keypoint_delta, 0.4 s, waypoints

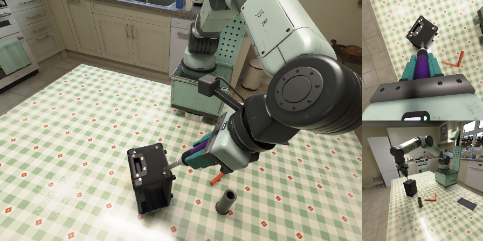R 60 297 209, -41 87 26, 43 -7 90, 30. Camera 651, 6 70 71, 100 -9 0

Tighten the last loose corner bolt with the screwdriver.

R357459594583524482556530429
